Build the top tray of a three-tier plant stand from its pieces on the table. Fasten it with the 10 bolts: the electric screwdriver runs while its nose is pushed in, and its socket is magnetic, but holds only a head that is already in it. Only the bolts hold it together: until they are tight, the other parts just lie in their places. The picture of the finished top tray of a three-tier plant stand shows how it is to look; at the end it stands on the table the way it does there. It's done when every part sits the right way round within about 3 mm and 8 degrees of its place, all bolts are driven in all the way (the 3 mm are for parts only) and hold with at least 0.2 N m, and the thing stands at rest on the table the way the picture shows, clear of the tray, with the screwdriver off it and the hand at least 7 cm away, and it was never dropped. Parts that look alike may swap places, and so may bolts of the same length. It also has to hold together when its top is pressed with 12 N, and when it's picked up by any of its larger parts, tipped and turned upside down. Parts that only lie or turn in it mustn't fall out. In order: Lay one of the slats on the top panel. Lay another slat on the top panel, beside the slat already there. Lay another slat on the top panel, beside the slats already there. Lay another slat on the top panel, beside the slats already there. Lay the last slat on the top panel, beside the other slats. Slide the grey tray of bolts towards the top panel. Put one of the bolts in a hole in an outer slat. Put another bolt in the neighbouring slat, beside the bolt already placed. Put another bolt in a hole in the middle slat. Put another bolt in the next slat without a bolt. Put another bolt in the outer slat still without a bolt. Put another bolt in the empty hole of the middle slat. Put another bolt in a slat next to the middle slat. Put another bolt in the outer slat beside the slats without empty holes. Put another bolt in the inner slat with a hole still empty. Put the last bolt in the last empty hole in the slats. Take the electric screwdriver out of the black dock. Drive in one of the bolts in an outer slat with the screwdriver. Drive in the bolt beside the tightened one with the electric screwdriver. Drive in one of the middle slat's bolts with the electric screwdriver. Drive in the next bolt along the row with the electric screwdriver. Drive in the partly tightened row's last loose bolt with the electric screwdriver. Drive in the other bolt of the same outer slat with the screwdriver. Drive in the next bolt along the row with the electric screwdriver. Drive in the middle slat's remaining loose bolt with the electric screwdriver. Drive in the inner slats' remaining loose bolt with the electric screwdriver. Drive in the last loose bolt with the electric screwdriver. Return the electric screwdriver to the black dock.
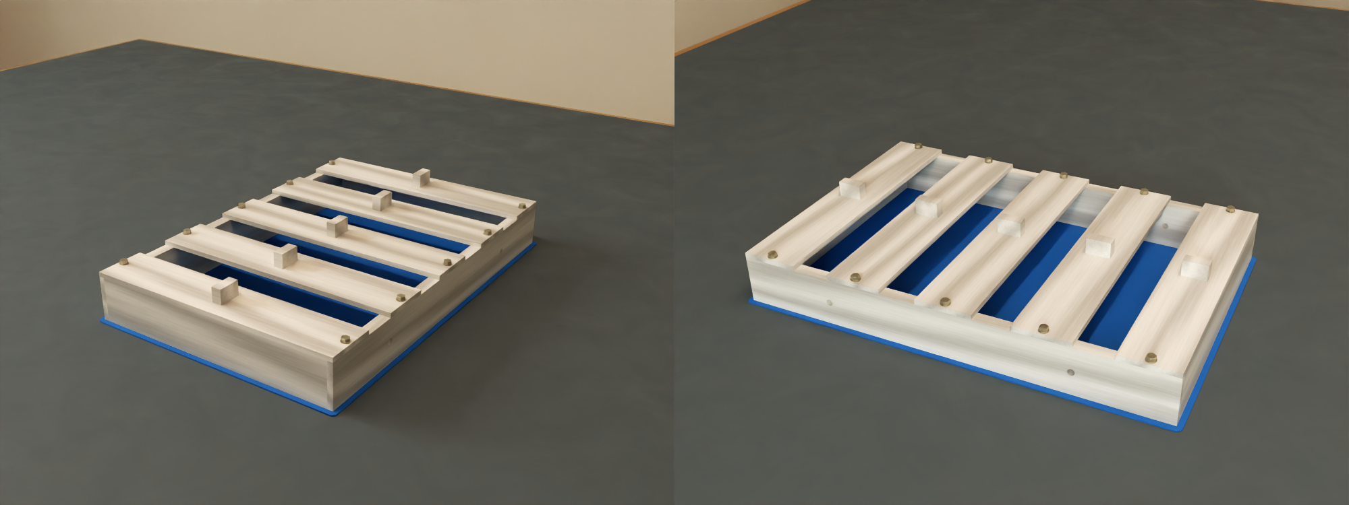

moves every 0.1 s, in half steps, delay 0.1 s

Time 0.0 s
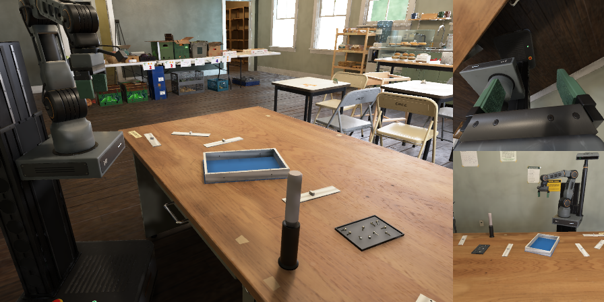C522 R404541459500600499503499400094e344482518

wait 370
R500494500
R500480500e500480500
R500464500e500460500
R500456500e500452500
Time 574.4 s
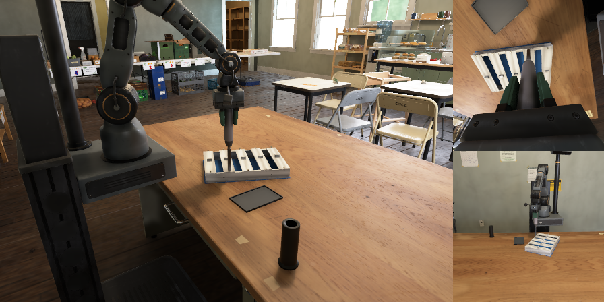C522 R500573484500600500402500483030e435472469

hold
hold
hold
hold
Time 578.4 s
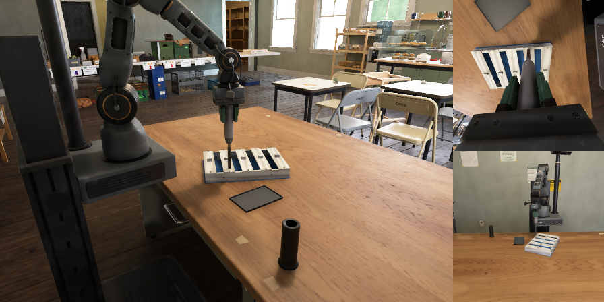C522 R500570485500600500402500478030e433472469

hold
hold
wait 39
R489496499
R471492498
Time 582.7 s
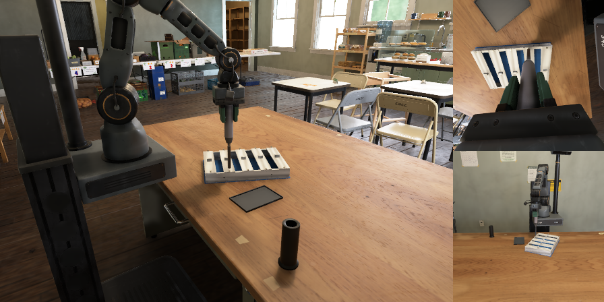C522 R500570484500600500402500478030e433471469

R453492494
R439496491
R440500489
R451502493
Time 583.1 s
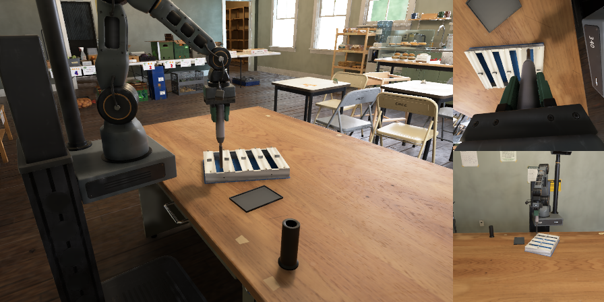C522 R491569483500600501402500478030e424470467

R470506497
R484508500
R493506501
R498502499
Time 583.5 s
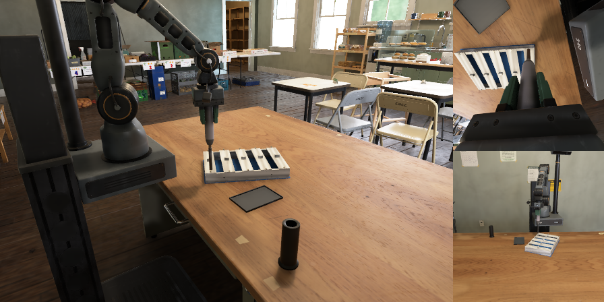C522 R484571482500600500402500478030e418470466

R501500498
hold
R500500500
R500502500
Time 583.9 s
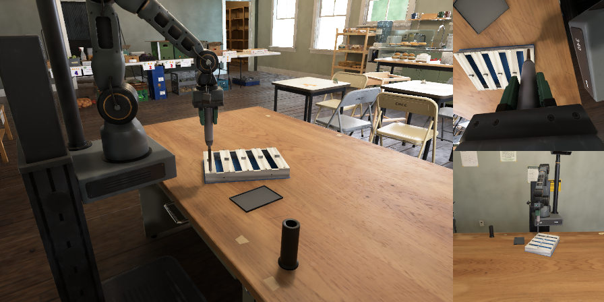C522 R484571482500600501402500478030e418470466

hold
R501500498
hold
R499502497
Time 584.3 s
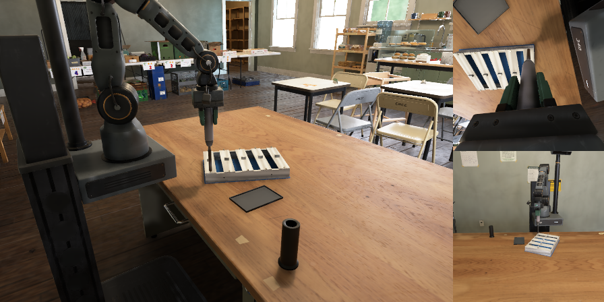C522 R484571482500600501402500478030e419470466

R499502497
hold
R501504498
R500506500
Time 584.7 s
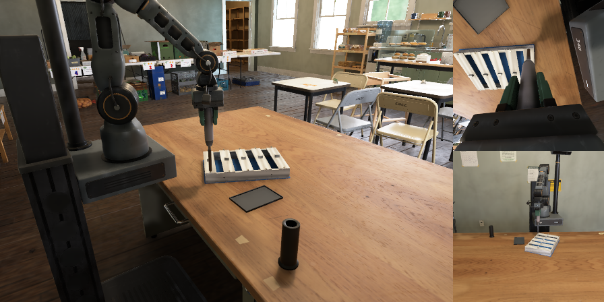C522 R484572482500600501402500478030e419470466

R500508500
R500510500
R500510500
R500510500
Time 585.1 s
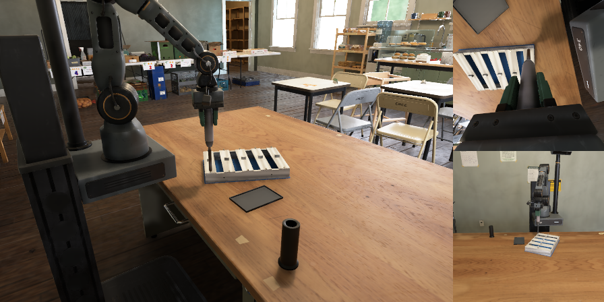C522 R484572482500600501402500478030e420470466

hold
R500508500
hold
hold
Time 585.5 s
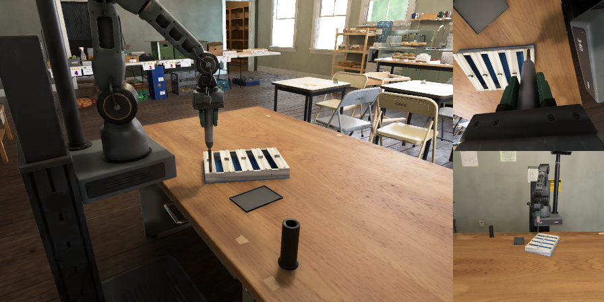C522 R484573482500600501402500478030e420470466

R500506500
hold
hold
R499506497
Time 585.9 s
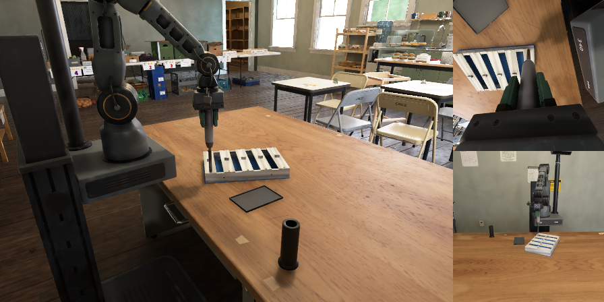C522 R484573482500600501402500478030e420470466

hold
hold
R500506500
R500508500
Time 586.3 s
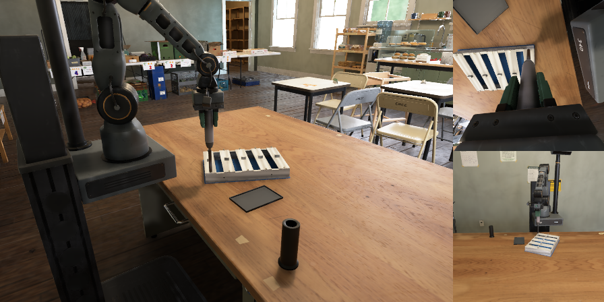C522 R484573482500600501402500478030e420470466

hold
hold
hold
hold
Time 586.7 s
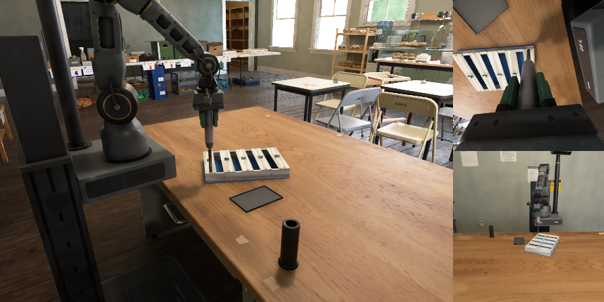C522 R484573482500600501402500478030e421470466

hold
R498506499
hold
hold
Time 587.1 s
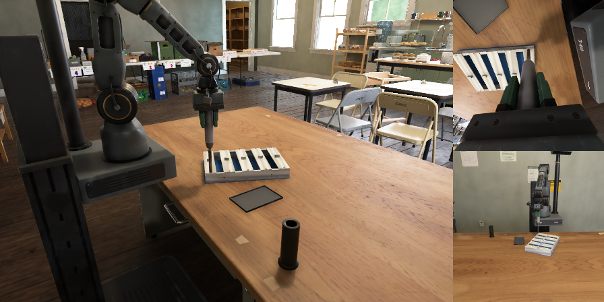C522 R484574482500600501402500478030e420470466

R500506500
hold
hold
R500508500
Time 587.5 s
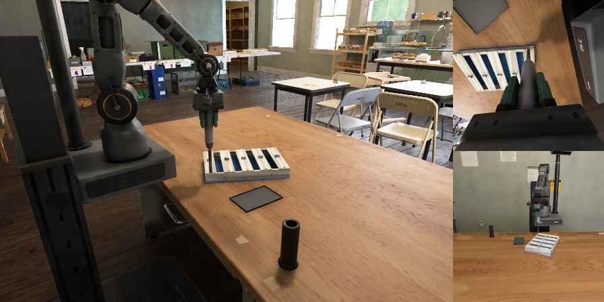C522 R484574482500600501402500478030e421470466

hold
hold
hold
hold
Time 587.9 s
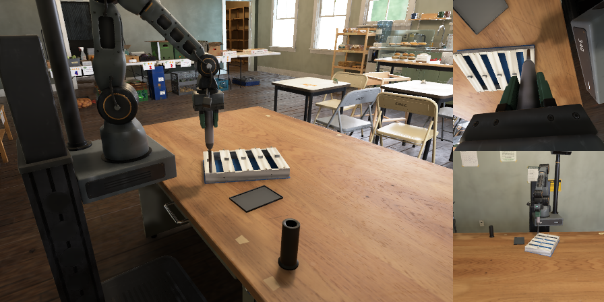C522 R484574482500600501402500478030e421470466

hold
hold
R500508500
hold
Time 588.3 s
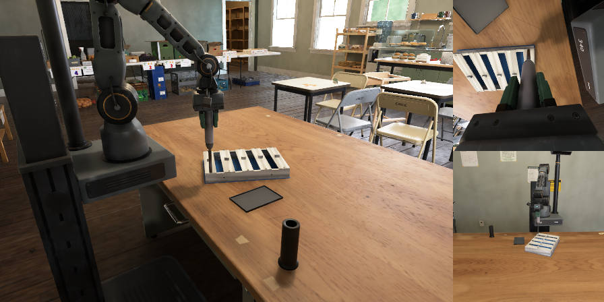C522 R484574482500600501403500478030e421470466

hold
hold
hold
hold
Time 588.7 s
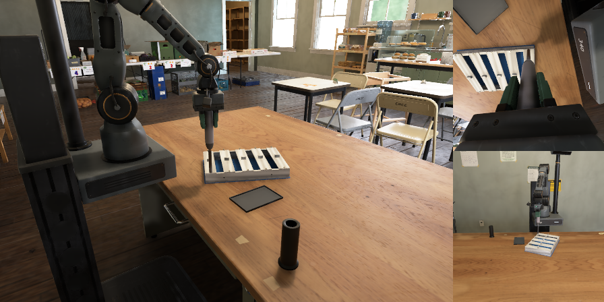C522 R484574482500600501402500478030e421470466

hold
R498504499500494500500
R498498499500490500500
R498486499500492500500
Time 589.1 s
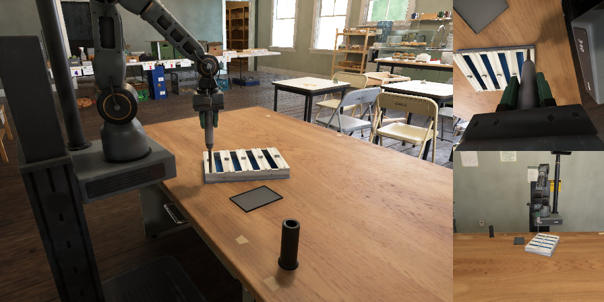C522 R484574482500600501403500476030e421470466

R498474499
R500476500
hold
hold
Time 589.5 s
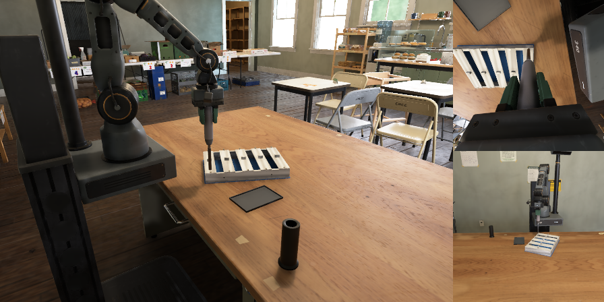C522 R484570482500600501404500473030e418470465

hold
hold
hold
hold
hold
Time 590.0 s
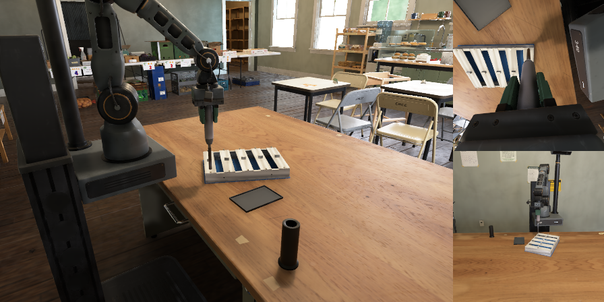C522 R484570482500600501404500473030e418470465

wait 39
R499498502
R498488515
R499476534
R494474559
R490482579
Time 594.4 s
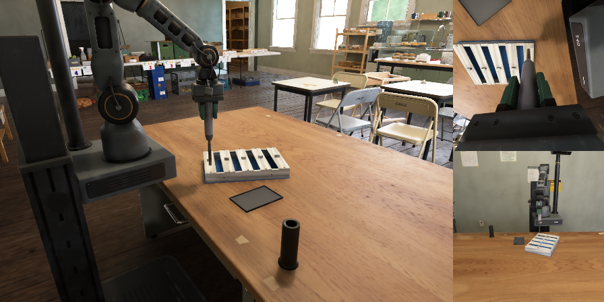C522 R483567487500600500404500473030e417470465

R487490592
R489496597
R488500599
R488500599
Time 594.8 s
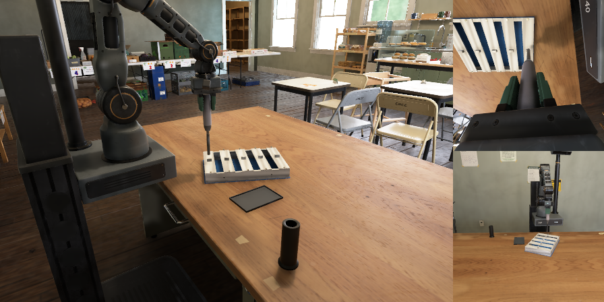C522 R481565507500600500404500473030e421470467

R488502594
R489504588
R494514568
R499522543
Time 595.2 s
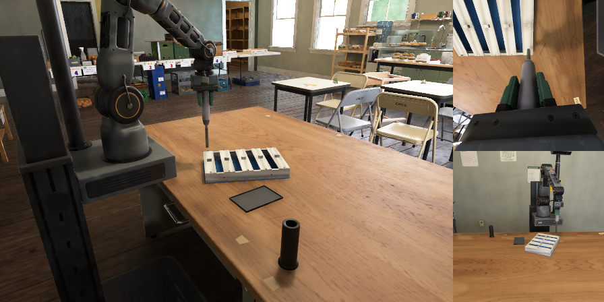C522 R478566527500600501404500473030e428471475

R501522519
R501516507
R500508500
R502504501
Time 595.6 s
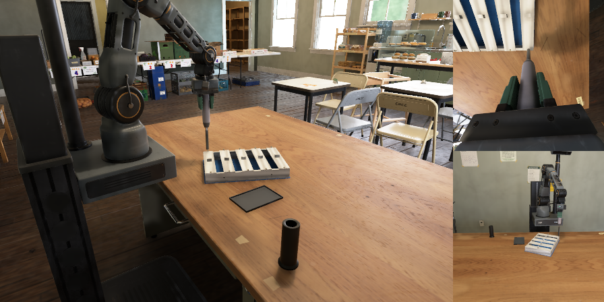C522 R478571531500600501404500473030e431472480

hold
R502502501
hold
hold
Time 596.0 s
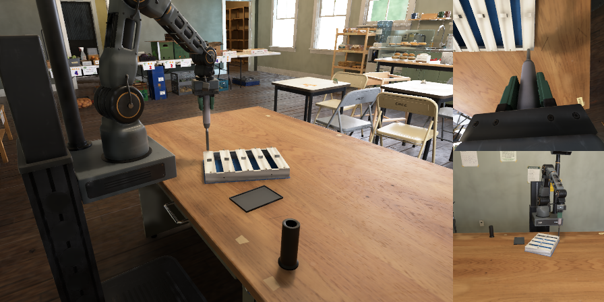C522 R479572531500600501404500473030e432473480

R499500497
hold
R499500497
R499502497
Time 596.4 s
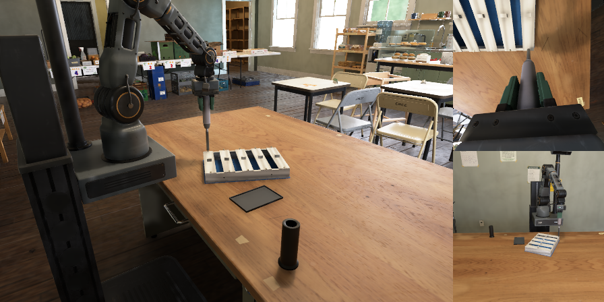C522 R479572531500600501404500473030e432473480

hold
R499504497
R501506498
R502508501
